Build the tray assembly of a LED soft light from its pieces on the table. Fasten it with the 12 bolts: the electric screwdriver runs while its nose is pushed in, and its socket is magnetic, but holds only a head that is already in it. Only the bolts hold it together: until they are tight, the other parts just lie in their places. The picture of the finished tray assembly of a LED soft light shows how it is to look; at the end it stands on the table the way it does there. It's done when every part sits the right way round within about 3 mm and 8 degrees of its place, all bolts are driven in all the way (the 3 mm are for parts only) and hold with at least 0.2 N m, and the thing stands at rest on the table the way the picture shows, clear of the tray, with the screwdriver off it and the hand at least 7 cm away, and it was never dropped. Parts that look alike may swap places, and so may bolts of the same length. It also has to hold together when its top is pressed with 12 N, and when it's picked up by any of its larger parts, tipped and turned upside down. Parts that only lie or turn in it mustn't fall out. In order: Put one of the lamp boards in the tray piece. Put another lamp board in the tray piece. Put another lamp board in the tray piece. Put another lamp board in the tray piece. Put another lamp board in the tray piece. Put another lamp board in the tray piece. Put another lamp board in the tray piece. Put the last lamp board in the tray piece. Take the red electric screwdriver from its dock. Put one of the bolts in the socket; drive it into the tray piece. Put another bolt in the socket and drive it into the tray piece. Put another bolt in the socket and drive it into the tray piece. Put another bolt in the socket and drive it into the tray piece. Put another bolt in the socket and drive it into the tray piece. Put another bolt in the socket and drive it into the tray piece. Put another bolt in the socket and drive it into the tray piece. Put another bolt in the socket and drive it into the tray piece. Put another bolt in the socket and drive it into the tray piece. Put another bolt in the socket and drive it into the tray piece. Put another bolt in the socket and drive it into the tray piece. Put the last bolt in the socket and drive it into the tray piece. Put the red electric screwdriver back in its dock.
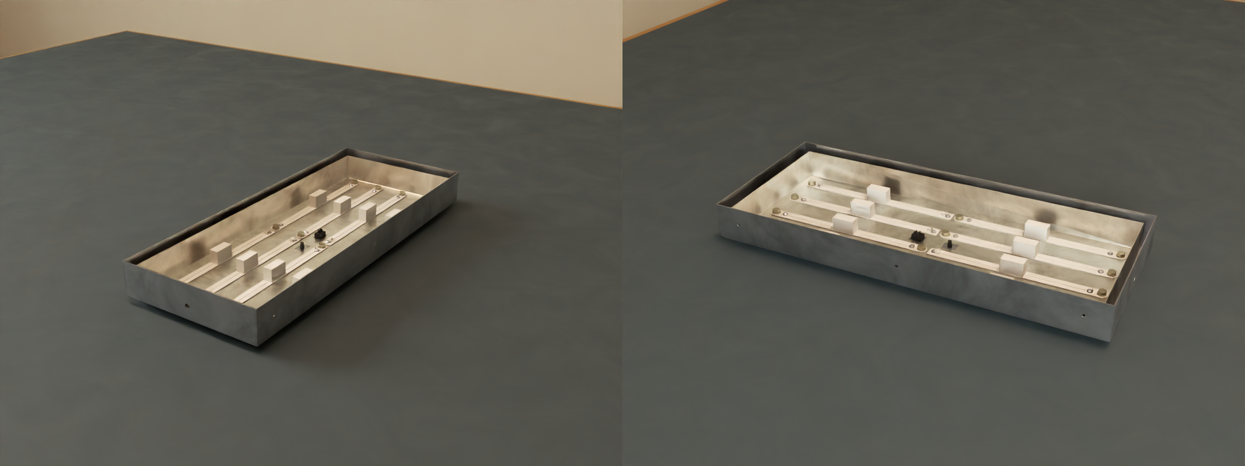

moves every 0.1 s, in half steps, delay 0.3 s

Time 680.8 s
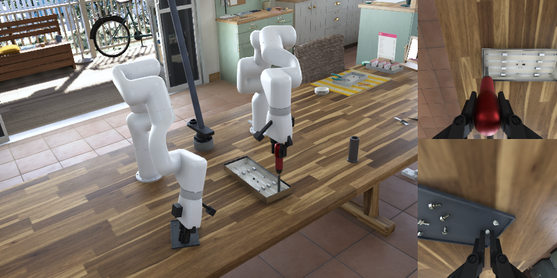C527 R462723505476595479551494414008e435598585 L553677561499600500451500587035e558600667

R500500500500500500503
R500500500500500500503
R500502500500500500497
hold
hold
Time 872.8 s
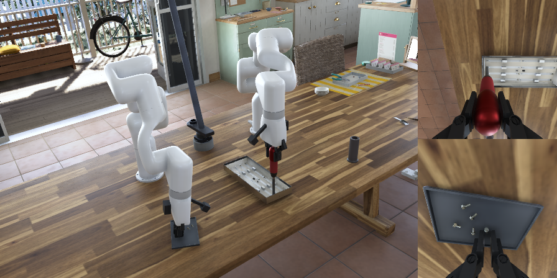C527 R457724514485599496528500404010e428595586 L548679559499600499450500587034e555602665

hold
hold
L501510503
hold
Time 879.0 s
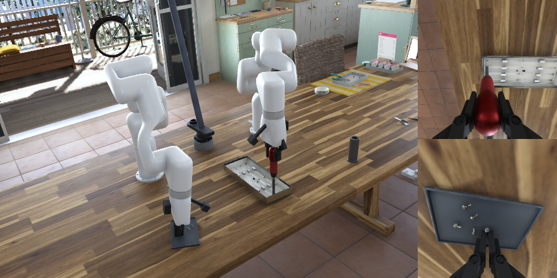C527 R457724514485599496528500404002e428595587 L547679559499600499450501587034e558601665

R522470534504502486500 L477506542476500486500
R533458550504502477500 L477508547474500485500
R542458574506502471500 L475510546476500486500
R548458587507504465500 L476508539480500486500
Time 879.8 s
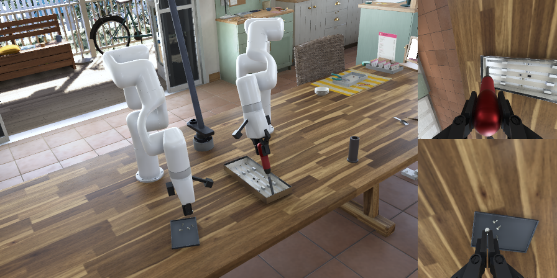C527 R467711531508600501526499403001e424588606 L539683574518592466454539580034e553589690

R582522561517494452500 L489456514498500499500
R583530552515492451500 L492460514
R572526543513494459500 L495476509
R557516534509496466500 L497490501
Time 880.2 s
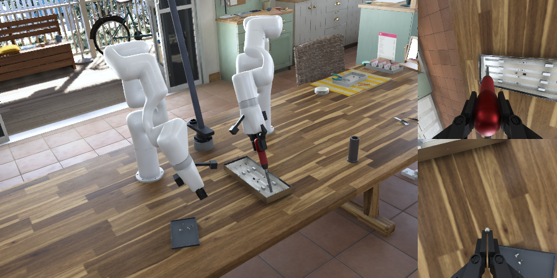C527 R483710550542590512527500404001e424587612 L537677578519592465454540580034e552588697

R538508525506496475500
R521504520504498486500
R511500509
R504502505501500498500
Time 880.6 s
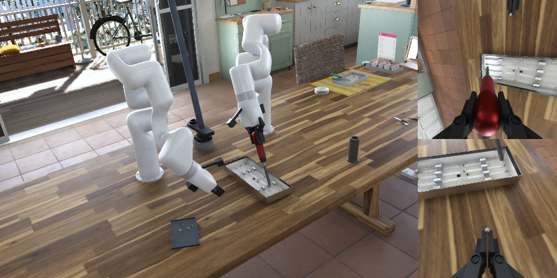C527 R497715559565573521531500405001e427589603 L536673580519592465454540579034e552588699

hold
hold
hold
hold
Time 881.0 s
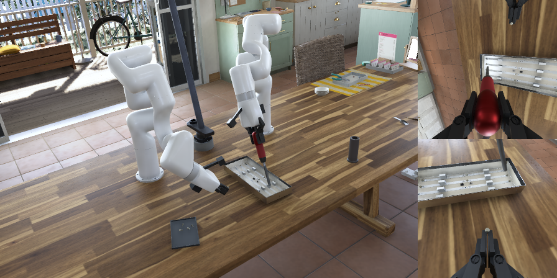C527 R499715561568570522532499405001e428589602 L536673580519592465454540579034e552588699

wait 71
L498496499499498502500
L497494498500494504500
L493486496502486513500
L488480493503478523500
L484474488503468530500
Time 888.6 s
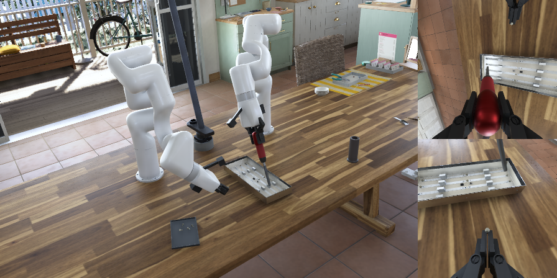C527 R499715561568570522531500405001e428589602 L535673579518592465453540579034e552588698

L480474486506460536500
L477472484509456540500
L476472481513452540500
L475478480516452540500
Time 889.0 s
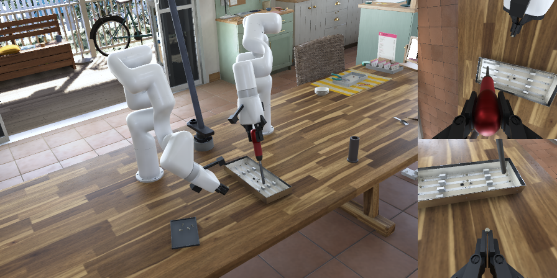C527 R499715561568570522531500405001e428589602 L533669578508595470432527568034e552588696

L476482481518452539500
L478484482518454536500
L477490484520458533500
L479498485518464527500
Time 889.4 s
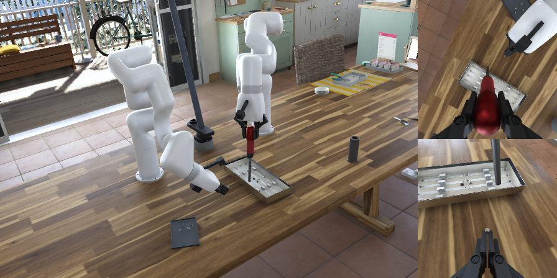C527 R499715561568570522531500405001e428589602 L527664574488597479409497540034e553589690

L484504488514472520500
L488506493509482512500
L491508495506492506500
L497506498
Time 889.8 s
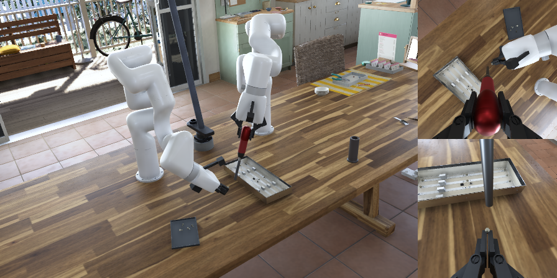C527 R499715561568570522531500405001e428589602 L522663570471595487404472510034e554591683

L498502499
hold
hold
hold
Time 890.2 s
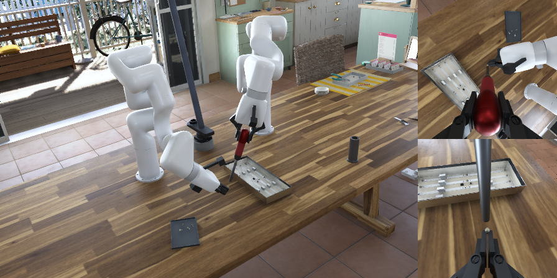C527 R499715561568570522531500405001e428589602 L521664570468594488405468503034e554592682

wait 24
R502496501
R507486504
R509478508
R508480507
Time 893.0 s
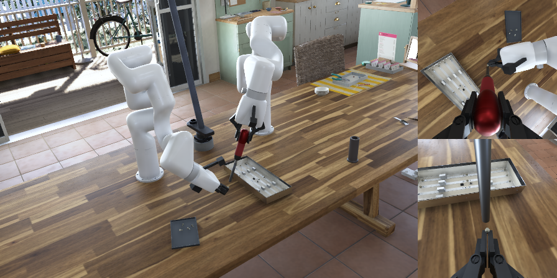C527 R499715561568570522531500405001e428589602 L521664570468594488405468503034e554592682

R503488502
R503492499
R503492499
hold
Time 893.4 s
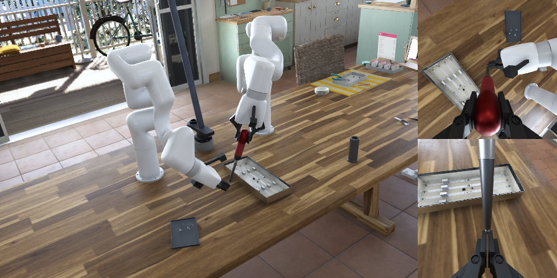C527 R501711562568570522531500405001e427588606 L521664569468594488405468503034e554592682

R502496501
hold
R500498500
hold
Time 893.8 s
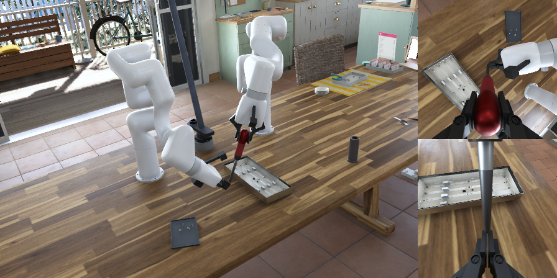C527 R501710562568570522531500405001e426588607 L521664570468594488405468503034e554592682

hold
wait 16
L500498500497506501500
L500500500494518499500
L498500499486540496500
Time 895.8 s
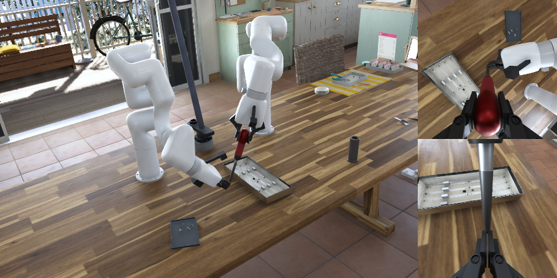C527 R501710562568570522531500405001e426588607 L521664570468594488405468503034e554592682

L498500499476566493500
L498500499471584490500
L497500501469588489500
L497500501470588491500
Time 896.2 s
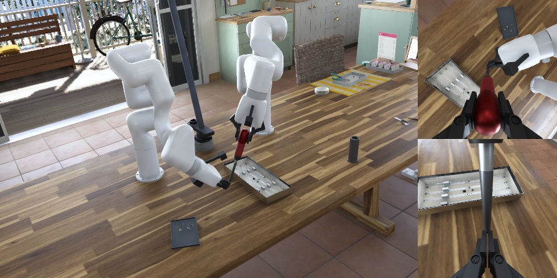C527 R501710562568570522531500405001e426588607 L521664569468594488410473534034e555592682

L500500500470586491500
L497498501471586490500
L497500501471586490500
L500500500471588490500
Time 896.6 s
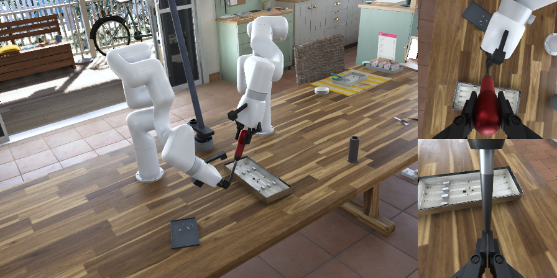C527 R501710562568570522532500405001e426588607 L521665569468594488450494587034e555592682

L500502500471590490500
L499502502479570492500
L499500502490532497500
hold
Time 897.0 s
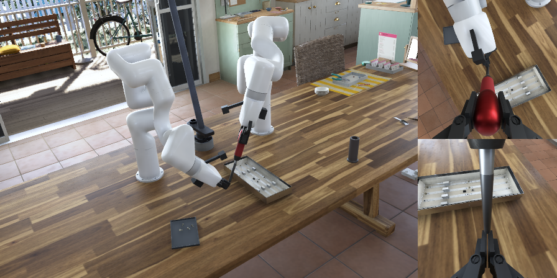C527 R501710562568570522531500405001e426588608 L520665569468594488506515599034e556592682

hold
hold
hold
hold
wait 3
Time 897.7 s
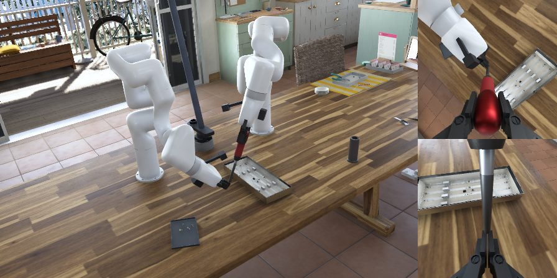C527 R501710562568570522532500405001e426588607 L520665569468594487528522594034e556592682

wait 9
R501500498501500498514
R501500498501500498503
R498498499 L497500501502502501500
R496494500
R491490499502502501500 L500500500
R485486493507508504500
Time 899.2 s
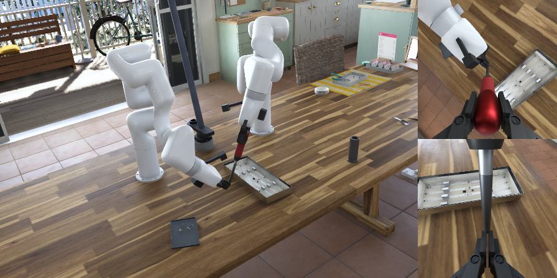C527 R501710562568570522532500405008e426588607 L520665569468594488528521594034e556592681

R481484489512514507500
R478484482519522511500 L503496499
R478490482527528514500 L506484501501496498500
R484494476532536517500 L511482509505488496500
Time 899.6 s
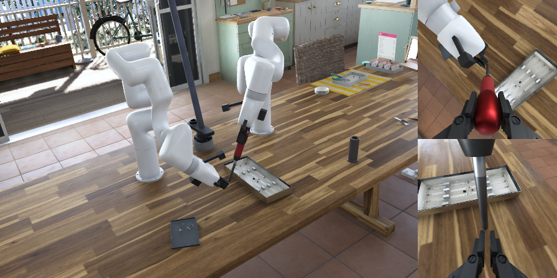C527 R498707561567571522526505404008e424588610 L520666570467594489529521594034e557592681

R486500473537542520500 L511486516509480493500
R488504469539544521500 L513490522514468492500
R488506469539546521500 L513490524519456488500
R491502469536544522500 L514494520519446484500
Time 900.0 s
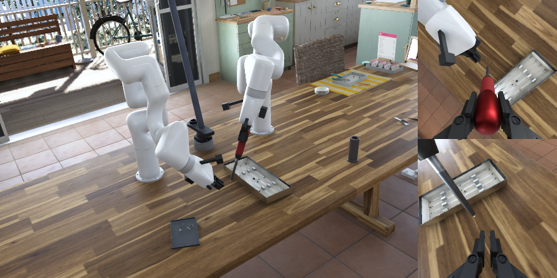C527 R495706557564574521503525403008e424587611 L522663571470595489523518596034e556592682

R492502467538546523500 L513498522520442482500
R493500465536548522500 L516504531519444481500
R491504469536546522500 L518508539513450482500
R490502466534546521500 L518516544507460485500
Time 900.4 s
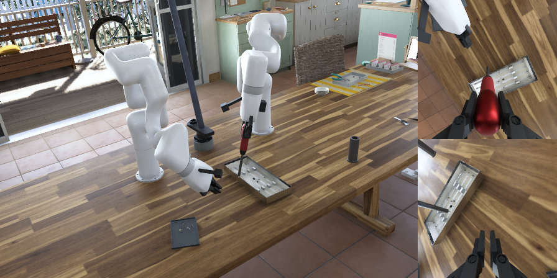C527 R492706549559578522461551423008e424588606 L525662577485599495484502599034e555591684

R489502468534548521500 L520526545504470489500
R490504470533550522500 L515536537504482493500
R488506469531552523500 L508540526502492497500
R488504474529550522500 L503538511501498498500
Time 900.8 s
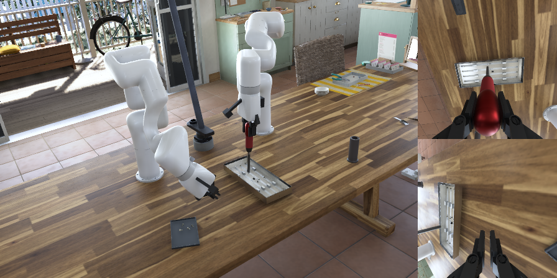C527 R490707543554581523434558452008e425589602 L529665584496600499456499590034e553590688

R486502477527552521500 L501532503
R485502479526552523500 L498524499
R484502481523552523500 L498514499
R483502482522554522500
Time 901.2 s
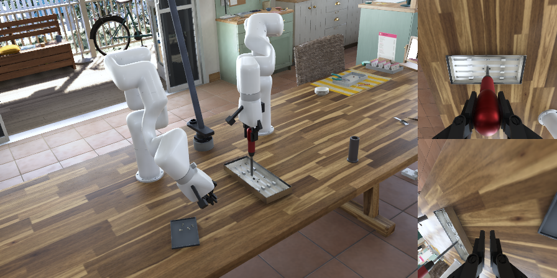C527 R487708536549585521413550501008e426590599 L530674589499600500451499587034e553589690

R480504486520556521500
R479504488520558521500
R479502488518558520500
R479502488515558518500
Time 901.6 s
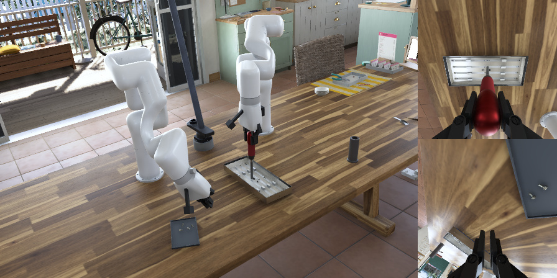C527 R483709532542589518416531544008e426590599 L530676589499600500451499587034e553589690

R479502488515558518500
R478504489513560517500
R478504489513560517500
R480504490511560516500
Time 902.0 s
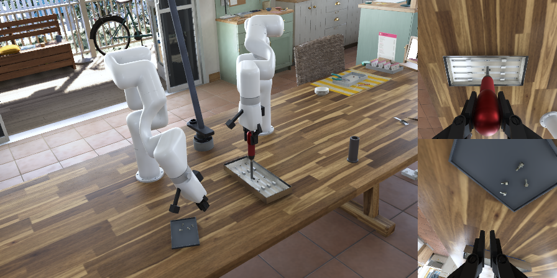C527 R479709529536593512440513579008e426590600 L530676589499600500451499587034e553589690

R479502485510562515500
R480502486511562513500
R483504485510558511500
R486512485508550510500
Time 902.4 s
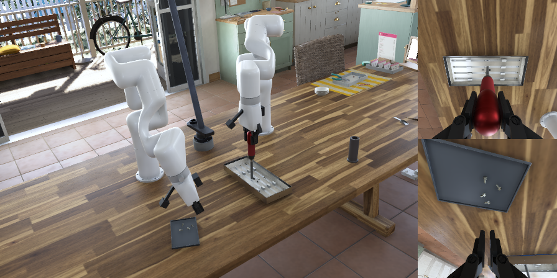C527 R475710527529595506475501597008e426589601 L530676589499600500451499587034e553589690

R491520488507540509500
R498522492504528505500
R499520495501518503500
R502516497
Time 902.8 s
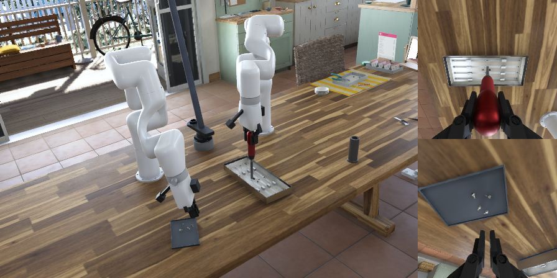C527 R471712524523597502519494598008e427590600 L530676589499600500451499587034e553589690

R503512499500502500500
hold
R500500500500500500500
R500500500
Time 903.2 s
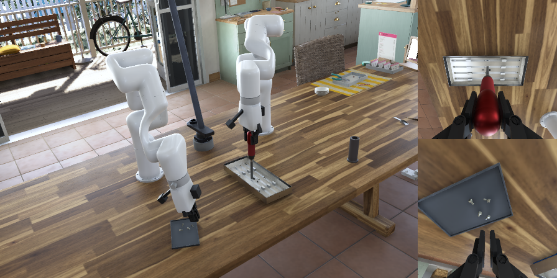C527 R471716523521598501527493596008e428591597 L530676589499600500451499587034e553589690

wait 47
R500502500
R497506501
R496512502 L503496499
R494522506500498500500 L503498499
R493528508
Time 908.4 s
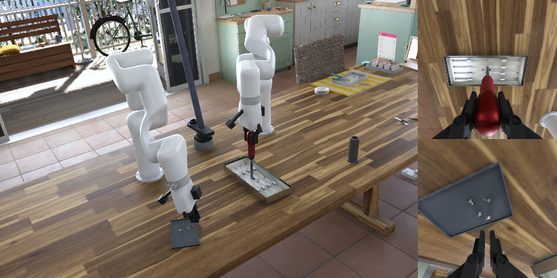C527 R472716523522598501527493596008e428591597 L530676589499600500451499587034e553589690

R494524506500498500500 L500502500
R501516503 L500504500
R501512503 L500504500
R502508501 L500502500
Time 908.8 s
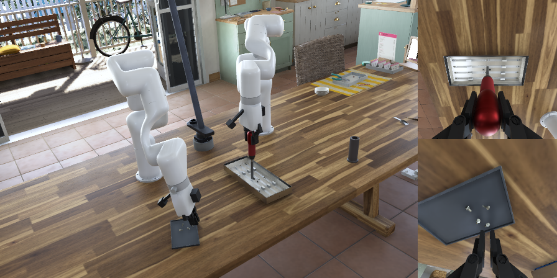C527 R470720524521598501526493596008e429592595 L530676588499600500451499587034e553589690

L500502500
R502504501 L500504500
L498504499
hold
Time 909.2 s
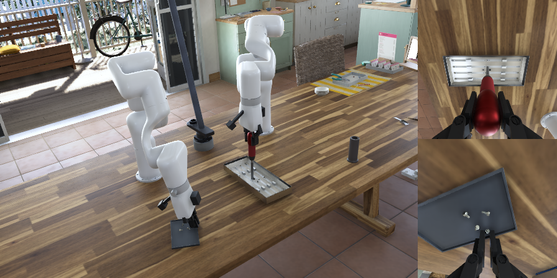C527 R470723524522598501525493597008e430593593 L530677588499600500451499587034e553589690

L500500500
R501502503500500500497
hold
hold
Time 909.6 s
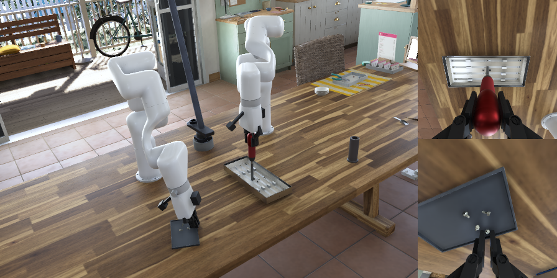C527 R470723524522598501525493597008e430593593 L530678588499600500451499587034e553590689

hold
R500502500
R500498500
R500492500
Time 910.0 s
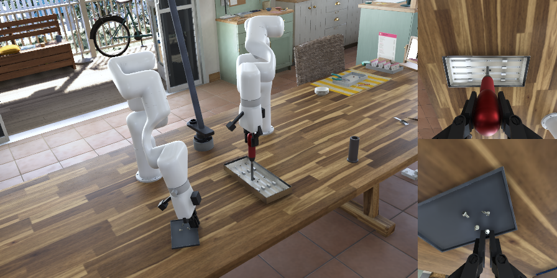C527 R471723524522598501525494597006e430593593 L530678588499600500451499587034e553590689

R501486498
R502484497
hold
hold
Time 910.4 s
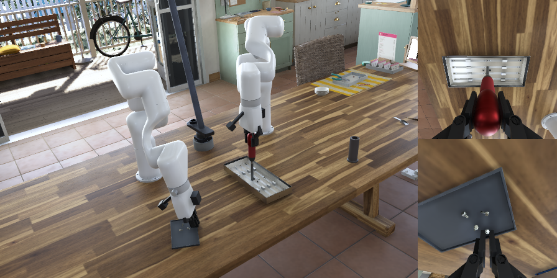C527 R470722525521598501525493597006e430592594 L530678588499600500451499587034e553589689

hold
hold
hold
hold
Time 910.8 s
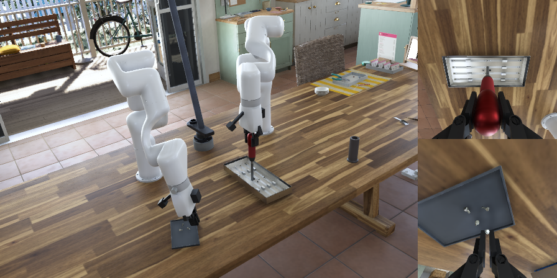C527 R471721524522598501525493597006e429592595 L530678588499600500451499587034e553589689

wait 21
R498500499500498500500
R498500496500492500500 L502500501
R496500491499484502500 L503502499
R494498487497468501500
R490498482496454500500 L503504499
R488498477496448500500 L502504501
R488500477496444500500 L500502504
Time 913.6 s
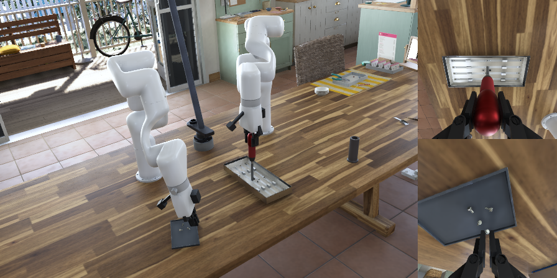C527 R470721523521598503516494599006e429593593 L531678588499600500451499587034e553590689

R487500476496444500500 L498502508
R486500477497450498500 L496502507
R490504482498460499500 L496502502
R494508487498474499500 L497502498
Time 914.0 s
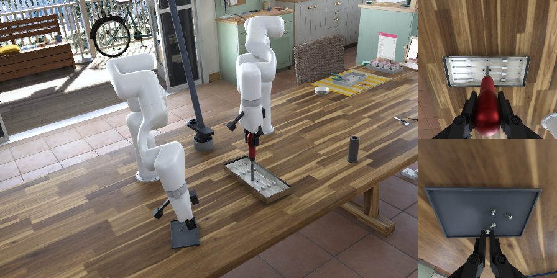C527 R467720518519598507476498597006e429594589 L531679589499600500451499587034e553589690

R499512495500486500500 L498502496
R497510498 L498500496
R500506500
R501506503500500500504 L502500501
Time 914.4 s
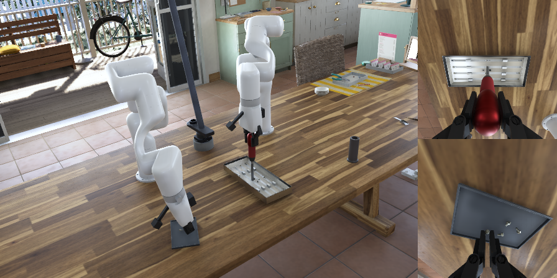C527 R466722515518598511451499587006e429596585 L530679589500600500451500587034e553589689

L503500502
L505500503
hold
R500498500 L499502502
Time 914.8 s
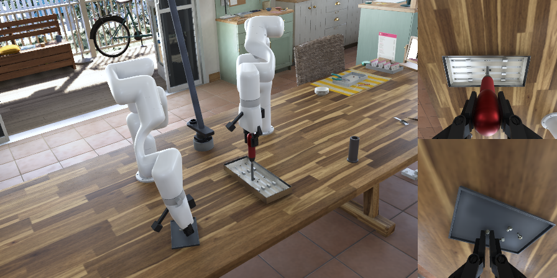C527 R465723515518598511451499587006e429596585 L530679588500600500451500587034e553590689

R498496499
R498492499500504500500 L497500501
R499486497499514502500
R502484497498526503500
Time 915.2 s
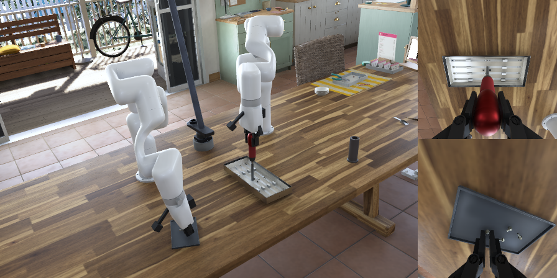C527 R465723515518598511451499587010e429596585 L531679589499600500451500587034e553589690

R505486496500538504500
R503488495500546504500
R505486496500550504500
R505488496498548503500
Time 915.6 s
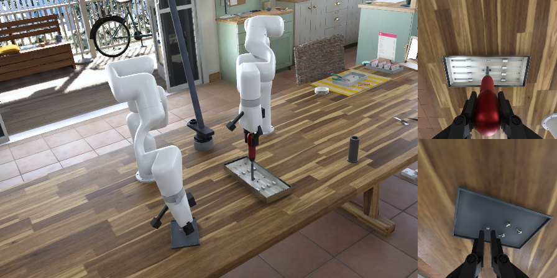C527 R466720514517598508463499593010e429595588 L530679589499600500451500587034e553589690

R503490495498536503500
R501496498499520502500
R498498499499510502500
hold
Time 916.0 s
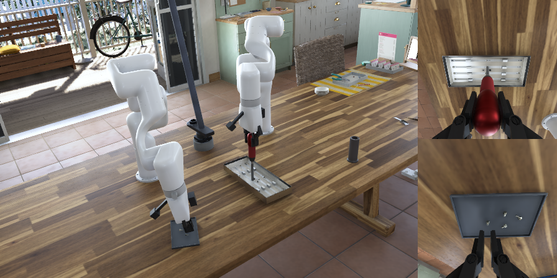C527 R467717513516599501498499600010e430594591 L530679589499600500451500587034e553589690

R501498498500500500500
R500498500
hold
hold
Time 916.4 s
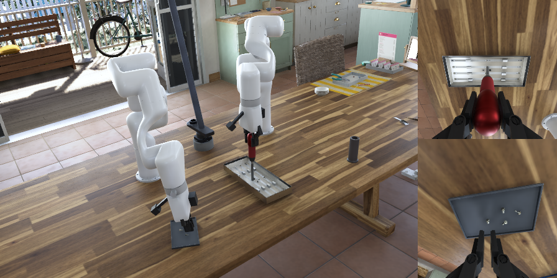C527 R467717513515599499505500600010e430593591 L530679589499600500451500587034e553589690

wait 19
L500504500
L500508500
L500512500
L499512502
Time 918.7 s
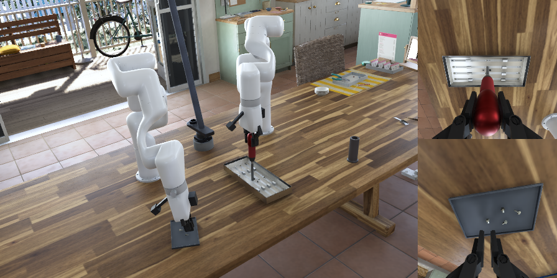C527 R467717513515599500505500600010e430593591 L530679589499600500451500587034e553589690

hold
L499512502500500500500
hold
L501510503
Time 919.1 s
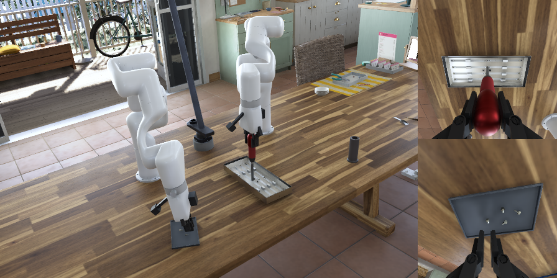C527 R467717513515599500505500600010e430593591 L530679588499600500451500587034e553590689

L501508503
hold
hold
hold
